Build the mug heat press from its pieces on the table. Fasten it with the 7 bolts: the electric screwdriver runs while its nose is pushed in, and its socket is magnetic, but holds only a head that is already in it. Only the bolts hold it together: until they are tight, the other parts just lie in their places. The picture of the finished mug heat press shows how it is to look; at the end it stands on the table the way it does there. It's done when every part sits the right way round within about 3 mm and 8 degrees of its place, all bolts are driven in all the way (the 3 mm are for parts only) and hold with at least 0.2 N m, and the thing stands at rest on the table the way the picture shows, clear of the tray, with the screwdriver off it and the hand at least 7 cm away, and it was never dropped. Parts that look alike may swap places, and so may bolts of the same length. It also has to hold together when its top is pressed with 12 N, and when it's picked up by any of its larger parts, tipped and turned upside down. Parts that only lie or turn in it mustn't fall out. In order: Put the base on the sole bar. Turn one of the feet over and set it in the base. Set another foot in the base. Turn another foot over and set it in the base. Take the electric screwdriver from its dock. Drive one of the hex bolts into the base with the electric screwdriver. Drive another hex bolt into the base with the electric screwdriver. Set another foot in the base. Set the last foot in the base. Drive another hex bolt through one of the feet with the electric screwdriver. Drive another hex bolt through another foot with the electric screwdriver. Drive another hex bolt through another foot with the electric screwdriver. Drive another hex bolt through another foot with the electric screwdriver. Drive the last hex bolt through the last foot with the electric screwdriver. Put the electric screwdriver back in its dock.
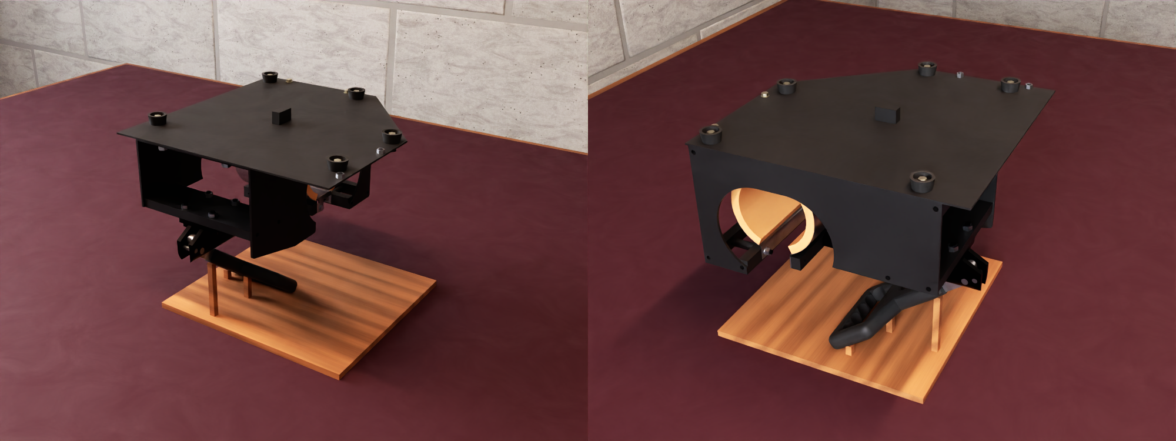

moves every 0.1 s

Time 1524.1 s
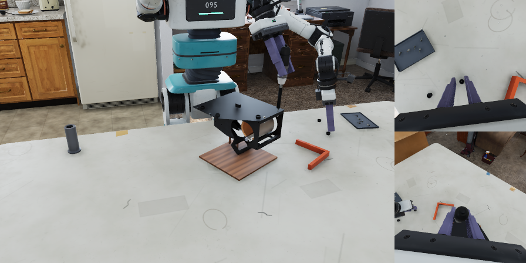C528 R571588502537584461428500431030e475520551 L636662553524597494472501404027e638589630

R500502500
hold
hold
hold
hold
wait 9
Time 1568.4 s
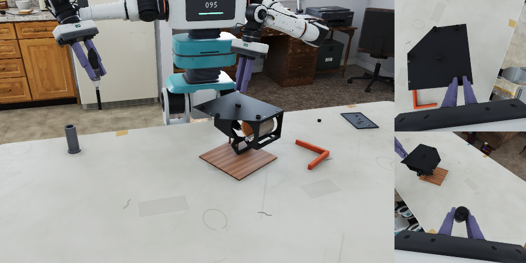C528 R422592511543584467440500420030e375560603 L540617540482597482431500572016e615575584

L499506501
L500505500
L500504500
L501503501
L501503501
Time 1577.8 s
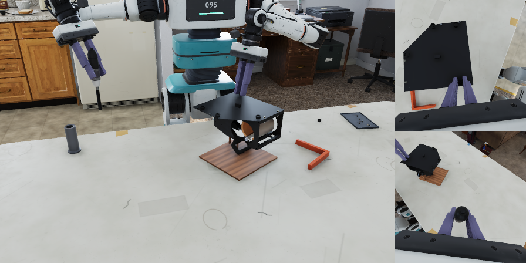C528 R422592511543584467440500420030e375560603 L540620540482597482431500572016e615577585

L500501500500500500509
hold
hold
hold
hold
L500498500
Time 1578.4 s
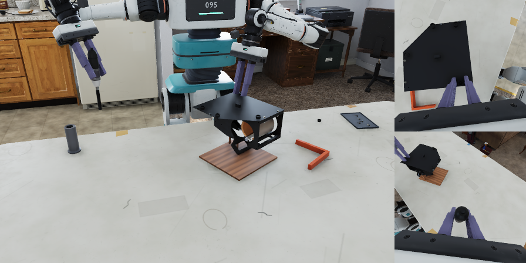C528 R422592511543584467440500420030e375560603 L540620540482597482431500572025e615577585

L500494499
L500489500
L504486502
L510486505500501500500
L522492509500502500500
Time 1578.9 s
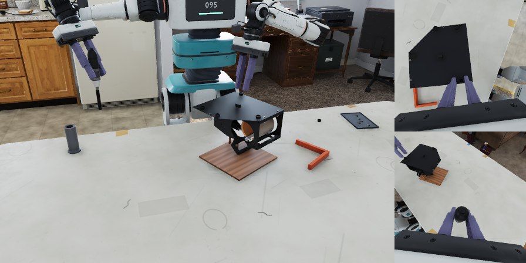C528 R422592511544584467440500420030e375560603 L542614541482597482431501572025e617574585

L532498513500503501500
L541504519500504501500
L546509522499506501504
L547513523499508501500
L547516522499510502500
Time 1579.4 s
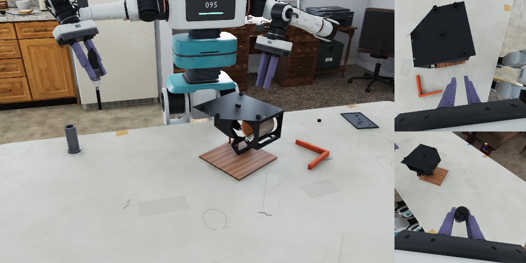C528 R422592511544584467440500420030e375560603 L562616550479596483437501578025e635575607

L547518521499512502500
L547520521499513502505
L546522522499515502500
L545523522499516503497
L544522521499515503500
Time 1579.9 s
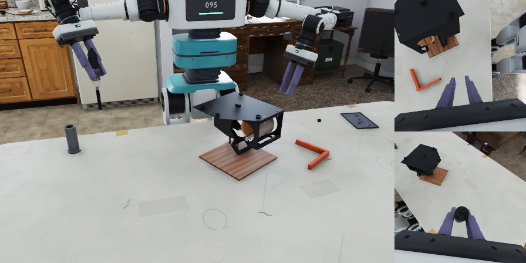C528 R422592511544584467440500420030e375560603 L590628563470594488461500592030e645569638

L544522521499515503500
L544524522499514502500
L544527522499512502500
L544527520500511502500
L544527518500509501500
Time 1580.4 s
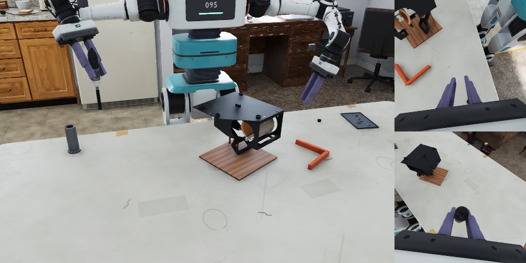C528 R422592511544584467440500420030e375560603 L615642574462592495485499599027e646562651

L541528518500507501500
L535530517499505500500
L526530513499503500500
L517527509500502500500
L509522504
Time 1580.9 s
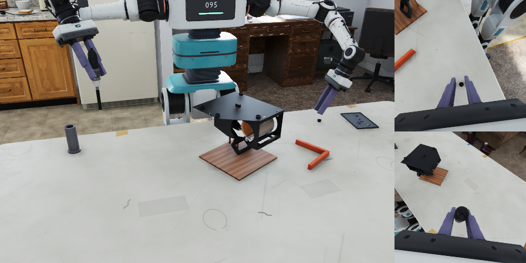C528 R422592511543584467440500420030e375560603 L632658582460591498493500600027e646565651

L503515500
L500507499
L501502500
hold
hold
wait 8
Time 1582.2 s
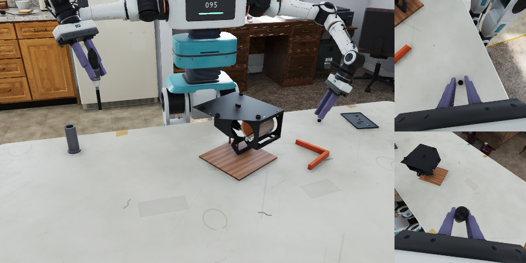C528 R422592511543584467440500420030e375560603 L633662582460592498493500600027e645567650

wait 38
L500503500
L500505500
L500505500
L500504499
L499505499
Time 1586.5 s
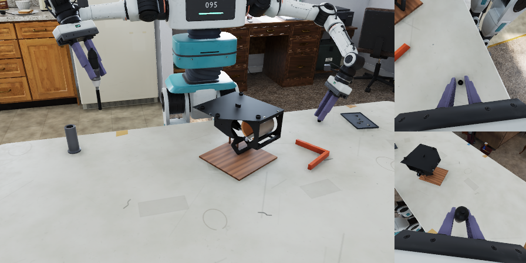C528 R422592511543584467440500420030e375560603 L633664582460592498493500600027e645568649

L500505500
L500504500
L500503500e500498497
Re500502499 L500502500
R500500500
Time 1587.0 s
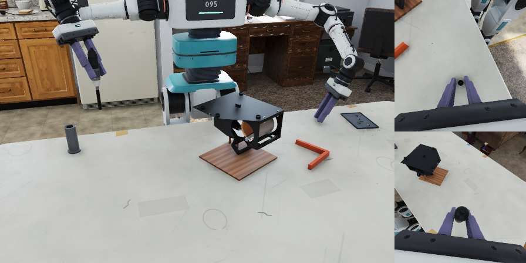C528 R422592511543584467440499420030e375560603 L632666582460592498493500600027e645568648

hold
L501499500500500500484
hold
hold
hold
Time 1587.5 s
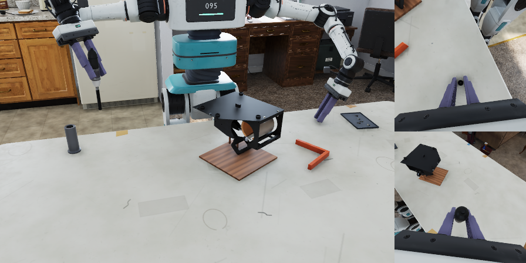C528 R422593511543584467440500420030e375561602 L632666582460592498493499600016e645569648

hold
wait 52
L500499500
L500495500
L499489499
L497482496
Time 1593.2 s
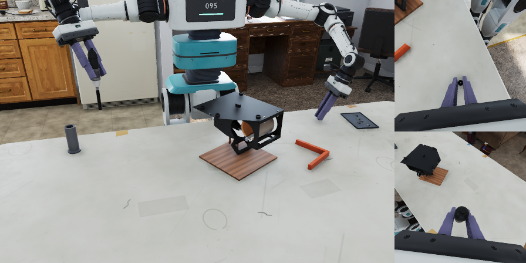C528 R422593511543584467440500420030e375561602 L632663582460592498493500600016e645568649

L493476492500499500500
L487471485500498500500
L481468477500497500500
L475468472501495500500
L471469468500493501500
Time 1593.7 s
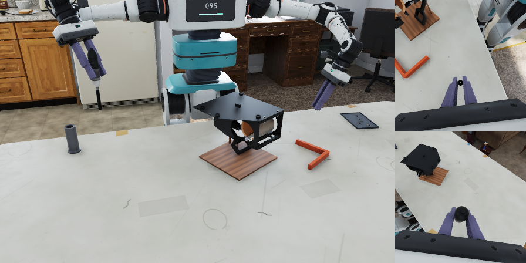C528 R422593511543584467440500420030e375561602 L622646570461592495487499599016e646566647

L469471465500492501500
L469471464500490500500
L469473465500488500500
L469475467500486501500
L469476467500485501500
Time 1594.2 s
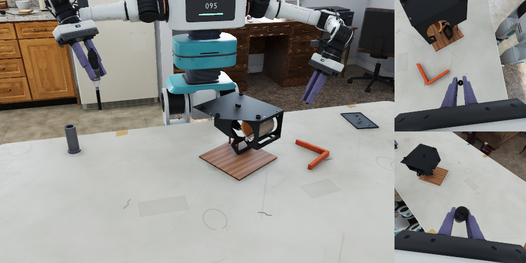C528 R422593511543584467440500420030e375561602 L605631551463592487465499594016e644572635

L469476467500484500500e495503472
L469477466500485500500
L469477464499486500500
L469477464499487500500
L469476464500488500500
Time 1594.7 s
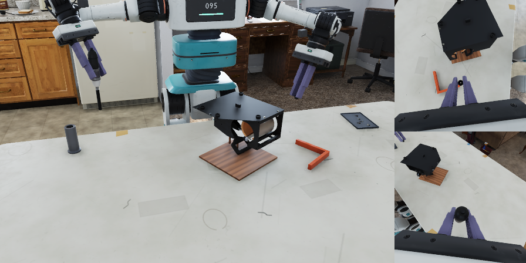C528 R422593511543584467440500420030e375561602 L588618532468592477441499581016e639574616

L468477464500490501500
L466479463499492500500
L468484464499494500500
L472490466500496500500
L479499473500497500500
